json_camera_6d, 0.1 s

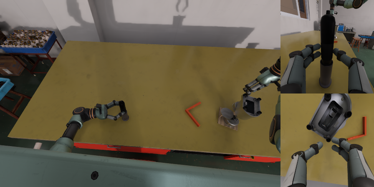R 598 -15 672, 0 54 84, -97 20 -13, 22, tips 0 -20 145, 12 19 147, -12 19 146. L -107 93 731, 99 -12 9, 15 83 -54, 32, tips 0 24 146, 12 -25 147, -12 -25 147. Base. Camera 799, 0 -54 -84
{"right": {"position": [0.598, -0.015, 0.672], "rotation": [0.236, 0.818, -0.525, -0.972, 0.198, -0.128], "gripper": 0.022, "thumb": [0.000, -0.020, 0.145], "index": [0.012, 0.019, 0.147], "middle": [-0.012, 0.019, 0.146]}, "left": {"position": [-0.107, 0.093, 0.731], "rotation": [0.009, -0.548, -0.837, 0.154, 0.827, -0.540], "gripper": 0.032, "thumb": [0.000, 0.024, 0.146], "index": [0.012, -0.025, 0.147], "middle": [-0.012, -0.025, 0.147]}, "base": [0.000, 0.000, 0.000]}

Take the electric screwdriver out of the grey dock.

{"right": {"position": [0.598, -0.015, 0.672], "rotation": [0.236, 0.818, -0.525, -0.972, 0.198, -0.127], "gripper": 0.022, "thumb": [0.000, -0.020, 0.145], "index": [0.012, 0.020, 0.147], "middle": [-0.012, 0.019, 0.146]}, "left": {"position": [-0.107, 0.093, 0.731], "rotation": [0.009, -0.548, -0.837, 0.154, 0.827, -0.540], "gripper": 0.015, "thumb": [0.000, 0.023, 0.146], "index": [0.012, -0.020, 0.147], "middle": [-0.012, -0.020, 0.147]}, "base": [0.000, 0.000, 0.000]}
